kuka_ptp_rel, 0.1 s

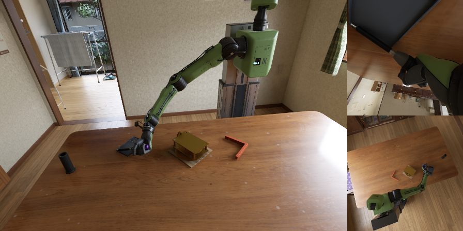R joints -15 58 48 23 -99, 405 -722 830, 87 -45 20, 30 15 -94, 0, tips 35 63 103, 20 37 69, 5 36 68, -9 32 63. Torso joints 687. Base. Camera 1108 -551 1440, -86 4 -51, 8 99 -6

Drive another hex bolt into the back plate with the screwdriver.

PTP_REL {A1 0.40, A2 -0.16, A3 -0.44, A4 0.08, A5 -0.11}
